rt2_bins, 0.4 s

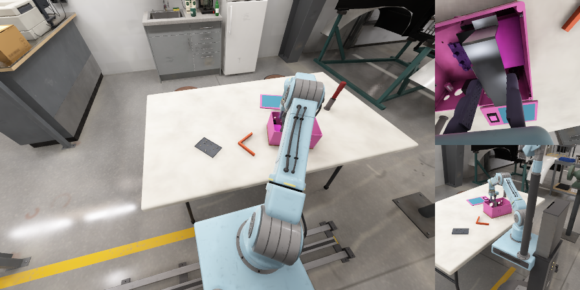R 612 -374 940, -1 0 -100, 36 93 0, 36. Base. Camera 14 166 1563, 61 -16 -78, -25 -97 0

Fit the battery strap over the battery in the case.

0 128 128 101 129 126 128 255 128 128 128
